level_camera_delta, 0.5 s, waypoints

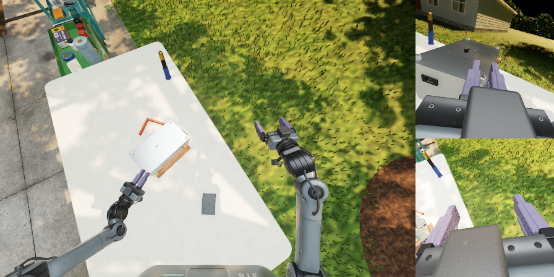R 249 573 289, -15 43 89, 99 0 17, 94. L -308 784 122, 51 -9 86, 86 -4 -51, 18. Base. Head 0 69. Camera 1757, 0 93 36, 100 0 0

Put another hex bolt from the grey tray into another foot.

R500500500500500500500 L534462458491508526500 E500500
